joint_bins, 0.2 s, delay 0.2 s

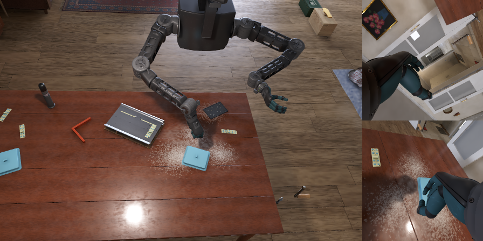R joints 73 30 -87 81 72 -58 16, 592 -72 101, -20 -11 -97, 76 61 -22, 8, tips 17 30 107, 18 63 108, 6 43 74, -10 41 65. L joints 79 67 -93 124 -11 -86 8, 577 390 351, 42 91 0, -91 42 0, 75, tips 15 -2 125, 21 -92 126, 4 -92 125, -12 -92 122. Torso joints 422. Base. Camera 1467 -306 1419, -59 10 -80, 6 100 8

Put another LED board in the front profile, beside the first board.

124 109 133 113 137 132 99 20 128 128 128 128 128 128 128 128 128 128 128 128 128 128 128 128 128 128 128 199 128 128 128 128 128 128 128 128 128 128 128 128 128 128 128 128
